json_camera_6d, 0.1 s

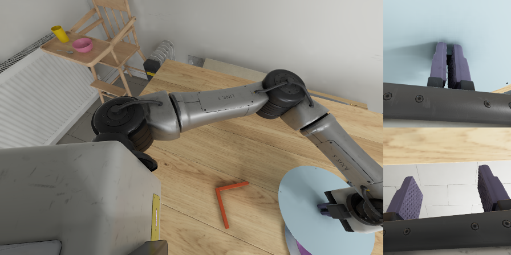R 318 557 275, 5 31 95, 97 21 -12, 76. L 413 248 446, 0 49 87, 16 86 -48, 7. Base. Camera 623, 0 -50 -87
{"right": {"position": [0.318, 0.557, 0.275], "rotation": [0.233, -0.929, 0.287, 0.971, 0.206, -0.121], "gripper": 0.076}, "left": {"position": [0.413, 0.248, 0.446], "rotation": [0.987, -0.140, 0.084, 0.163, 0.859, -0.485], "gripper": 0.007}, "base": [0.000, 0.000, 0.000]}

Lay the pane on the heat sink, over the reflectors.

{"right": {"position": [0.318, 0.557, 0.275], "rotation": [0.233, -0.930, 0.286, 0.971, 0.206, -0.121], "gripper": 0.076}, "left": {"position": [0.426, 0.285, 0.428], "rotation": [0.996, -0.079, 0.051, 0.094, 0.866, -0.490], "gripper": 0.000}, "base": [0.000, 0.000, 0.000]}
